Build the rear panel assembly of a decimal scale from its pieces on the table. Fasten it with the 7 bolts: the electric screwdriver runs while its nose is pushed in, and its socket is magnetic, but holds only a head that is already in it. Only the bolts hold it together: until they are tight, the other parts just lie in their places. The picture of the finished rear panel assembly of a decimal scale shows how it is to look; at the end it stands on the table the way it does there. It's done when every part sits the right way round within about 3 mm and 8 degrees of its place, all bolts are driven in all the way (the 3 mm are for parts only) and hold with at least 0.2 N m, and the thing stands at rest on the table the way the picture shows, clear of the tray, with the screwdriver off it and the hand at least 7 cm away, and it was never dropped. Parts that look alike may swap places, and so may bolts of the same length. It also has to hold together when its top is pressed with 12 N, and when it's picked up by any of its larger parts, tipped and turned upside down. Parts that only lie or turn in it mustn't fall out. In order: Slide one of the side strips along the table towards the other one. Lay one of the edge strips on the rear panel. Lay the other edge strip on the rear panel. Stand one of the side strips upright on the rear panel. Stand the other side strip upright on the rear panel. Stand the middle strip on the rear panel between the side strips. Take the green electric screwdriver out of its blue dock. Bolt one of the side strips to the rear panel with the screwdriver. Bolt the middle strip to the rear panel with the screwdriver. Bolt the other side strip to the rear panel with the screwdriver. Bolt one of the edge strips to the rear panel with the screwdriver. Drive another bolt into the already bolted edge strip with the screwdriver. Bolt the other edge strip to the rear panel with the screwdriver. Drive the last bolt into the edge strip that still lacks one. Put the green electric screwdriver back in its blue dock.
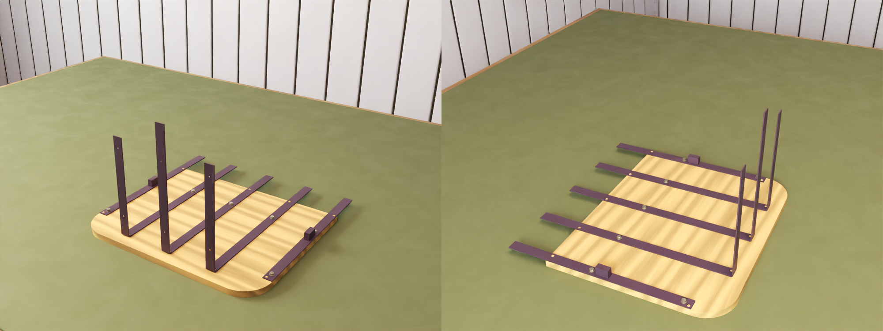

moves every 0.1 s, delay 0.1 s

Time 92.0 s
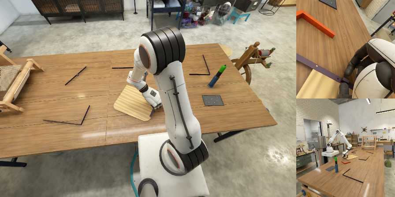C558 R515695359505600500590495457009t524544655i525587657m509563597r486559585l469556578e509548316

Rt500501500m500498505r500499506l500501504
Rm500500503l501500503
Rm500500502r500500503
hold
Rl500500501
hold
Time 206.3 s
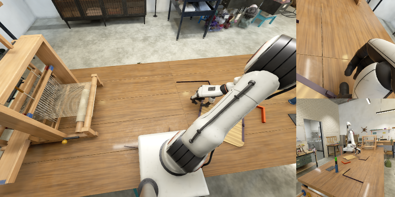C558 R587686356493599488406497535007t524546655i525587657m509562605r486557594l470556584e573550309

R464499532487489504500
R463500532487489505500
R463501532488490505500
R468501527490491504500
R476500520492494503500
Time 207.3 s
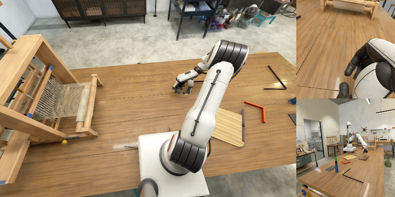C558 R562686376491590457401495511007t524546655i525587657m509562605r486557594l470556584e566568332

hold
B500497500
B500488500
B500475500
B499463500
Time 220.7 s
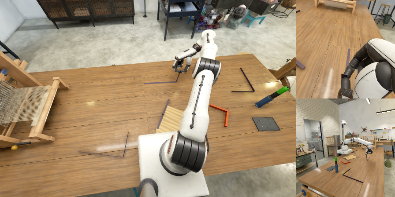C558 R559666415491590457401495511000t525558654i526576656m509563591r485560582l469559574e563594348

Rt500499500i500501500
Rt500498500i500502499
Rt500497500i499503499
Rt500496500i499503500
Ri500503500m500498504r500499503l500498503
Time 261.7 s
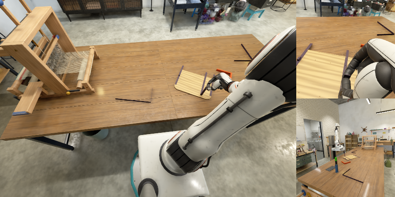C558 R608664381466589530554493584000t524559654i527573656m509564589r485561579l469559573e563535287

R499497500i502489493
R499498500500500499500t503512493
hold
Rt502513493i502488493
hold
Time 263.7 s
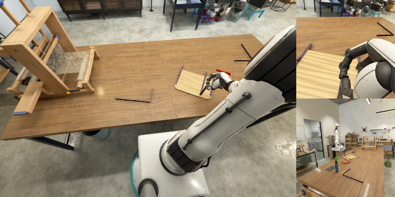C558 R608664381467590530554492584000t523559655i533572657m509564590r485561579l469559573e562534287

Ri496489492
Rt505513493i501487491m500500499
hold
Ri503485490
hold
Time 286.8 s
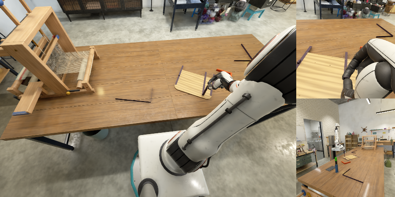C558 R608662381467589531554491583000t519560655i526573658m510564589r485561579l469559572e561534286

R500500499502502503500
R500499500502503504500
R500498500502503505500
R500498500502503504500
Ri503485489
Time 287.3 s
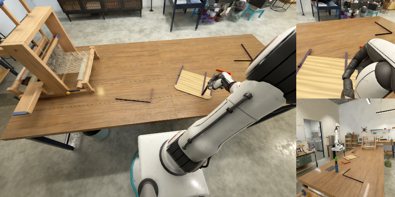C558 R608661381462585536559492580000t519560655i526573658m510564589r485561579l469559572e563534286

hold
hold
Rt508513493i501488492m500500501l501500501
hold
Rt506500501i497501500
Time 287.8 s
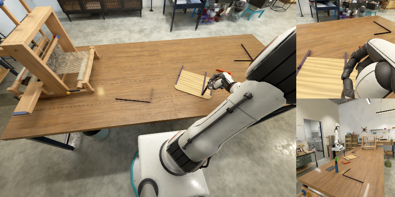C558 R608661381462585536560493580000t520561654i530572657m510564589r485561579l469559573e563534286

Rt506513494i499488492
Rl500500499
Ri502486491
Rm500500499
Rt505513493
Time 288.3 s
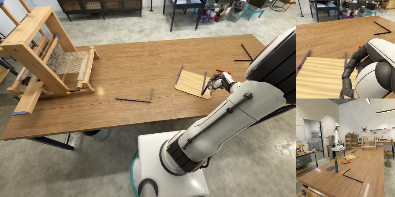C558 R608661381462585536559492580000t520560655i526574658m510564589r485561579l469559572e563534286

hold
hold
hold
hold
hold
hold
hold
hold
hold
hold
hold
hold
hold
hold
hold
hold
hold
hold
hold
hold
hold
hold
hold
hold
hold
hold
hold
Rt505513493
hold
hold
hold
hold
hold
hold
hold
hold
hold
hold
hold
hold
hold
hold
Ri503485490
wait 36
Rt503513493
hold
hold
hold
hold
hold
hold
hold
R500500499
R500500499501500501500
R501500499502501502500
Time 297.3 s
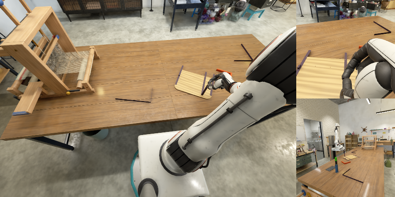C558 R608661381462585537560492580000t521560655i528573658m510564589r485561579l469559572e563534286

R501500499502501502500
R500499499501501502500
hold
hold
hold
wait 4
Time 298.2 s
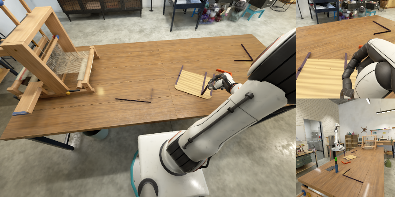C558 R609661381460583539561493579000t521560655i528573658m510564589r485561579l469559572e564535286

hold
hold
R500500500
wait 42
R499499500501500500500
hold
R499499500
hold
Rt504512494
hold
hold
hold
hold
hold
hold
hold
hold
hold
hold
hold
hold
hold
hold
hold
hold
hold
hold
hold
hold
Rt505513494
hold
hold
Rt505512494
hold
hold
hold
hold
hold
hold
hold
hold
hold
hold
hold
hold
hold
hold
hold
hold
hold
hold
hold
hold
hold
hold
hold
hold
hold
R499499500501500500500
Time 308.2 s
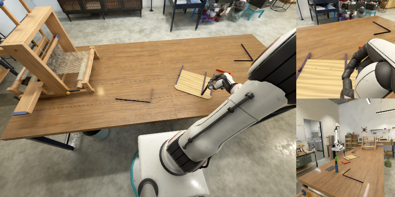C558 R609660381460583539561492579000t520560655i528573657m510564589r485561579l469559572e564535286

R499499500502500500500
R500499499t506514493i502487491m500500501
hold
hold
hold
Rm500500499
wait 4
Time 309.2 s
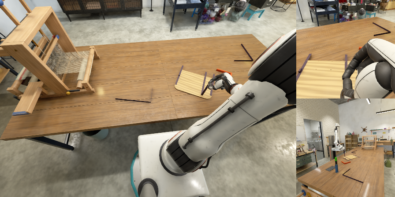C558 R609660381460582541561491579000t520560655i527573657m510564589r485561579l469559572e564535286

hold
hold
hold
hold
Rt506513493
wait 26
Rt505513493
hold
hold
hold
hold
hold
hold
hold
hold
hold
hold
hold
R499499500
R499498500501501501500
R499497500
R499497499t506513493i503487491m500500501
hold
hold
hold
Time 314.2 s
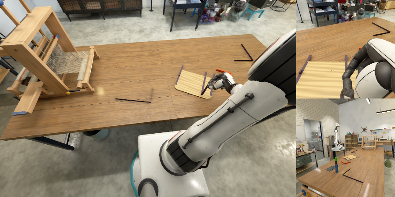C558 R608659381459581542562491578000t520560655i527573658m510564589r485561579l469559572e564534286

hold
hold
hold
hold
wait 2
Rm500500499
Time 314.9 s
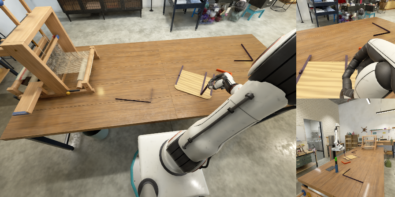C558 R608659381459581542562491578000t521560655i527573657m510564589r485561579l469559572e564535286

hold
hold
hold
hold
hold
hold
hold
hold
hold
hold
hold
hold
hold
hold
hold
hold
Rt504513493
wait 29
Rt503513493
R500499500500499498500
R501498499500498497500
hold
Rt506514493m499500501
Rl500500501
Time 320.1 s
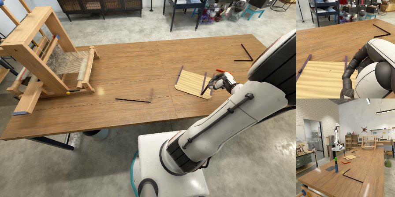C558 R609659381461582541560489579000t521560654i527573657m509564589r485561579l469559572e563534286

hold
Rm500499501r500500501l501499501
Rt505506498i501497498m500499502r500499502l501499502
Rt506512495i502490495m500500501r500500501l501500501
Rm500501499l501501499
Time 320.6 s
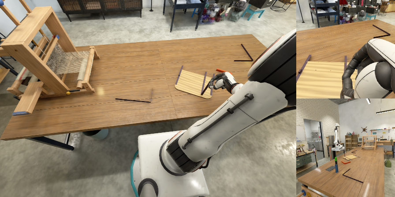C558 R609658381461582541560489579000t520561653i527570655m509563591r486560581l469558574e563534285

Rm500500499l501500499
Ri502490494r500500499l500500499
Rm500500499
hold
Rr500501499
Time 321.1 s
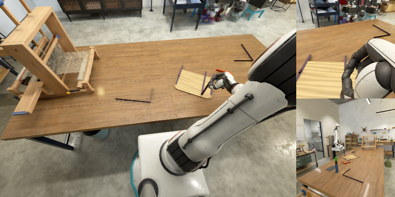C558 R609658381461582541560489579000t521561653i529570655m509564589r486561580l469559573e563534285

hold
hold
Rl500501499
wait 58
Rt505510495i500492495m500500501r500499501l501499501
Rt504500498i499500498m500499507r500500504l501498505
Rt504489501i498513501m500497511r500495508l501497509
Rt503486501i498516502m500499514r500498507l500498507
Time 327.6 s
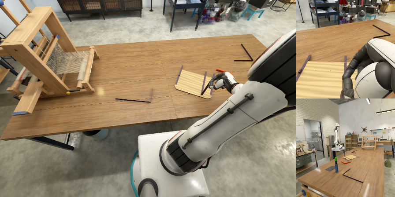C558 R609658381461582541560489579000t522557653i527573654m509562596r486560584l470557577e563534285

Rt503489502r500498506l500499504
Rt501495501i498509503r500499507l500499505
Ri499502501
R499499500
Ri500499500
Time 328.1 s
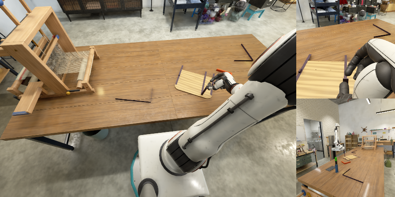C558 R609659381461582541560489579007t525547655i525587657m509562605r486557594l470556585e563534286

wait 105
R500498499
R500494499
R499489499
R499485500
R499483500
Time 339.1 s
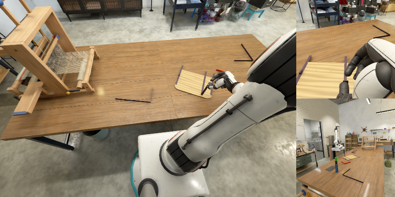C558 R609655381461582541560489579006t525547655i525587657m509562605r486557594l470556585e561533284

R500481500
R499480500500499500500
R497481500500498500500
R490488502500495500500
R480498504500488499500
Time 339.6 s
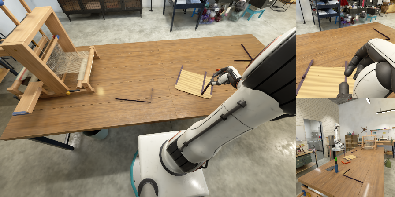C558 R607646381460582540557489581006t525547655i525587657m509562605r486557594l470556585e556531280

R472508506500483498500
R468513508500482499500
R466515508500481499500
R467514508501481499500
R468514507501481499500
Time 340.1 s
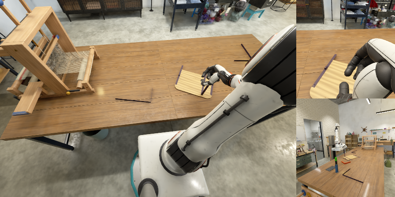C558 R590652384452584524527488596006t525547655i525587657m509562605r486557594l470556585e560534286

R467514507500481499500
R467513508500482499500
R467513508500482499500
R466514508500481499500
R465514508501481499500
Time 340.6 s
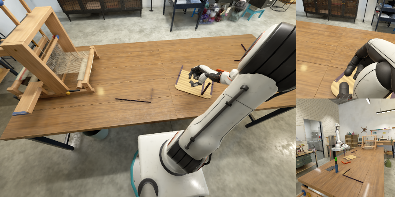C558 R571660388449586505491489599006t525547655i525587657m509562605r486557594l470556585e564538297

R465515507501481499500
R466515507501481499500
R466514507500481498500
R466514507500482498500
R465514506501482499500
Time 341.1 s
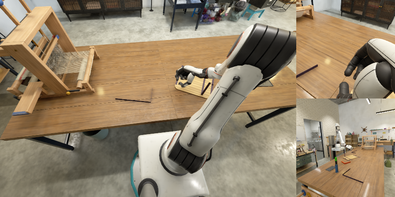C558 R553669390453588487456490589006t525547655i525587657m509562605r486557594l470556585e564544310

R466514506501482499500
R467514506500482499500
R467515506500482499500
R466514506501482499500
R465513506501482499500
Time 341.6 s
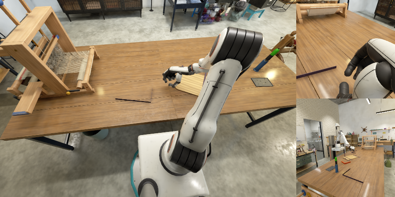C558 R535677393463589472427491568006t525547655i525587657m509562605r486557594l470556585e559553323

R465512506500482499500
R464513506500482499500
R464513505501482499500
R465513504501482499500
R469515505500484499500
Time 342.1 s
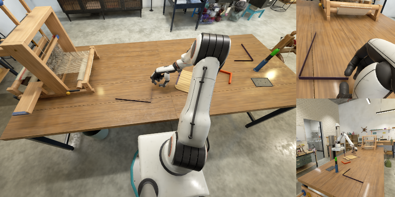C558 R516685395478590461408494538006t525547655i525587657m509562605r486557594l470556585e550563335

R476519504500487499500
R485519502501492500500
R494517500501497500500
R499512500
hold
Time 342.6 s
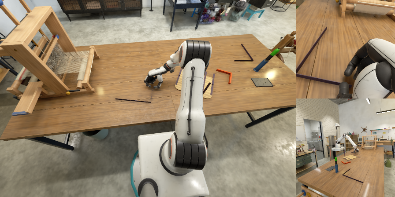C557 R507689399485590458403495525006t525547655i525587657m509562605r486557594l470556585e543567345

hold
hold
hold
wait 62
R500500499
R500504499
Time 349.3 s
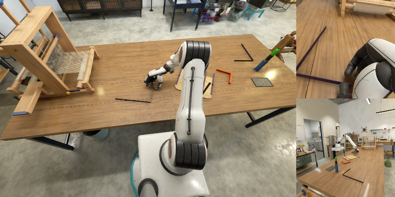C558 R509695397485590459403495525006t525547655i525587657m509562605r486557594l470556585e545572342

R500507499t500504500i501496500
R501509499t500502499i500498499l501500499
R501508499t500504498i501496498m500500497r500501497l501500497
R500506499t500505497i501495497m500499495r500500496l501500496
R500503499t500505498i501495498r500500496l501500496
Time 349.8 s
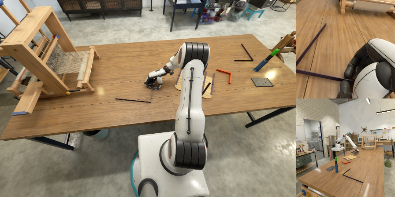C558 R510699397484590459403495525000t525551653i526582655m509562602r486557591l470556582e546575343

Rm500500495r500500496l501501496
Ri500498500m500500495r500500496l500501496
R499501499t499500501i500500501m500500496r500501496l500500497
Rt499502501i500499500m500500496r500501496l500501497
Ri500498500m500500496r500501496l500501497
